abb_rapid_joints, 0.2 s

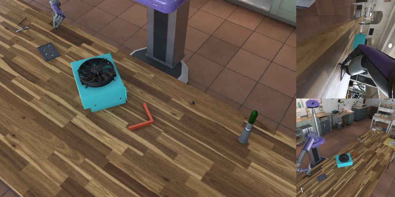R joints 58 72 203 -125 96 3, 526 -427 44, 76 8 -64, -10 100 1, 0, tips 16 42 123, 17 57 121, 7 35 78, -8 29 68, -17 31 60. Torso joints 650. Base. Camera 1531 1063 1344, -51 -37 -77, -59 81 0
MoveAbsJ [58.1,72.4,203.0,-124.8,96.2,2.8], vmax, fine, tool0;
g_MoveTo 0.0;
Set_thumb [15.9,42.3,123.1];
Set_index [17.1,56.9,121.3];
Set_middle [6.6,35.4,78.5];
Set_ring [-8.0,28.9,67.8];
Set_little [-16.7,30.5,60.0];
Set_torso [650.0];
Set_base [0.0,0.0,0.0];

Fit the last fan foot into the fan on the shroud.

MoveAbsJ [57.9,72.3,187.1,-123.5,92.4,3.5], vmax, fine, tool0;
Set_thumb [15.8,51.5,119.6];
Set_index [17.8,51.3,120.3];
Set_middle [6.3,34.6,76.8];
Set_ring [-8.2,29.2,66.7];
Set_little [-16.3,30.4,61.7];
